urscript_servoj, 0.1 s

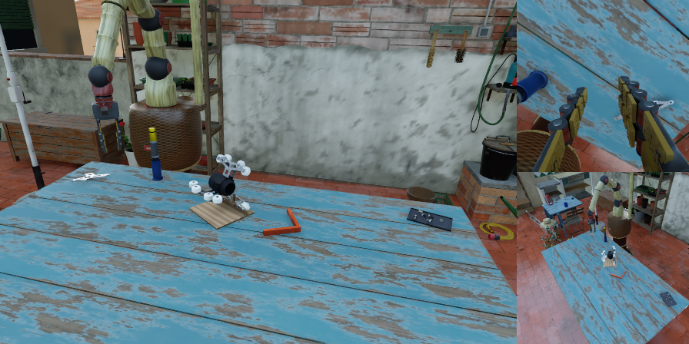R joints -3 8 39 101 0 33 146, 511 27 189, -1 0 -100, 61 -79 0, 42. Torso joints 273. Base. Camera 1633 915 664, -89 -21 -41, -24 97 2
servoj([-0.0605, 0.1311, 0.6728, 1.7615, 0.0017, 0.5744, 2.5540])
rq_move(174)
set_torso([0.273])
set_base([0.000, 0.000, 0.0000])

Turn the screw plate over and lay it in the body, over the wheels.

servoj([-0.0619, 0.1319, 0.6726, 1.7608, 0.0005, 0.5752, 2.5554])
set_base([-0.002, -0.009, -0.0003])
